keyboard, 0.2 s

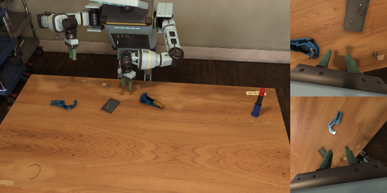R -488 1125 1551, -4 94 -33, -58 25 78, 40. L -158 1316 1480, -5 99 -11, -82 3 58, 46. Base. Camera 2157, -2 69 72, 100 3 0

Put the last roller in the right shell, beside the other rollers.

L> a39 f6 w14 k3 q5 j1
